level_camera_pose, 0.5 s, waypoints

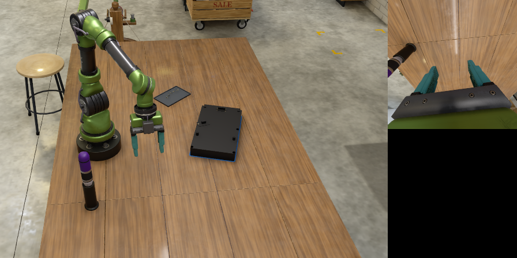R -118 929 1095, 5 98 -20, 97 0 24, 72. Camera 1902, 2 61 79, 100 -3 0
R470732524505598480597500524072

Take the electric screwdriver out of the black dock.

R460731516492597477594500466072
